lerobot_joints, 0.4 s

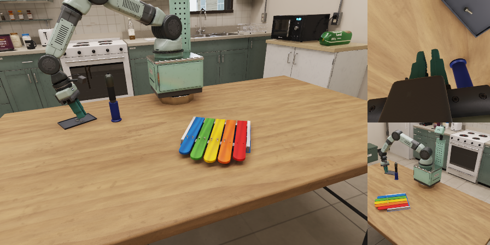R joints 68 60 -3 86 16 51 21, 203 -480 70, 6 30 -95, -98 21 0, 11. Camera 1168 -337 431, -86 28 -43, 32 95 -4
{"j1.pos": 67.6, "j2.pos": 60.2, "j3.pos": -3.4, "j4.pos": 85.6, "j5.pos": 15.8, "j6.pos": 50.6, "j7.pos": 20.7, "grip.pos": 12}

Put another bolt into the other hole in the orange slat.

{"j1.pos": 75.4, "j2.pos": 63.8, "j3.pos": -5.8, "j4.pos": 79.6, "j5.pos": 17.2, "j6.pos": 52.8, "j7.pos": 19.1, "grip.pos": 12}
